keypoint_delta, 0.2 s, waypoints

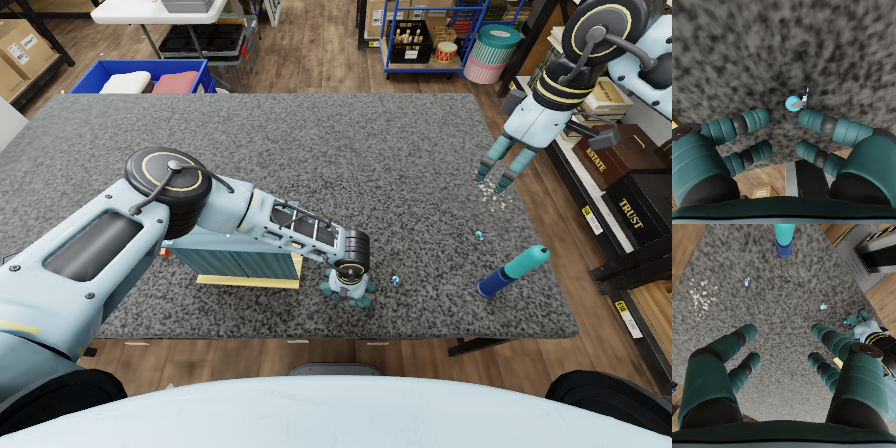R 289 349 329, 0 100 0, -71 0 -71, 56, tips 18 -36 131, 19 36 131, -19 36 131, -19 -36 131. L 26 671 205, -2 100 -5, 94 0 -34, 23, tips 19 20 109, 19 -20 109, -19 -20 109, -19 20 109. Base. Head 0 58. Camera 1448, 0 85 53, 100 0 0

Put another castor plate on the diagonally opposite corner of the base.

R500500500503500503497500497t500500500i500500500m500500500r500500500 L501508503505500499496500503t500500500i500500500m500501500r500499500 B500500500
